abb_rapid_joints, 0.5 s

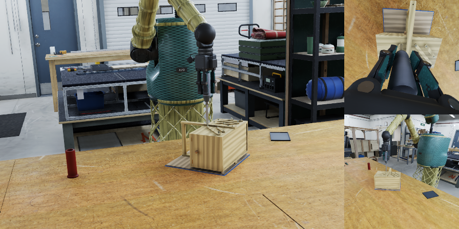R joints 139 -9 23 87 -11 -52 -14, 782 76 327, 0 0 -100, -69 72 0, 32. Torso joints 672. Base. Camera 2517 -99 626, -97 1 -22, 3 100 -5
MoveAbsJ [138.9,-9.5,23.4,86.7,-10.5,-52.5,-13.6], vmax, fine, tool0;
g_MoveTo 31.6;
Set_torso [672.1];
Set_base [0.0,0.0,0.0];

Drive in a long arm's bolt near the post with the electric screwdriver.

MoveAbsJ [138.8,-9.5,23.3,86.9,-10.5,-52.2,-13.6], vmax, fine, tool0;
g_MoveTo 22.8;
